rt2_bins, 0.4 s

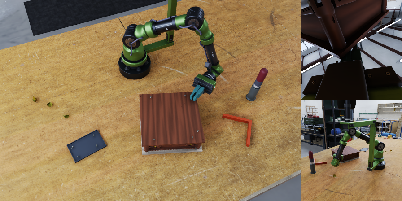R 361 143 108, 50 -86 7, 87 50 3, 6. Camera 943 -341 1097, -53 24 -81, 41 91 1

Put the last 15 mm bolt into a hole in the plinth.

0 128 128 126 128 128 128 198
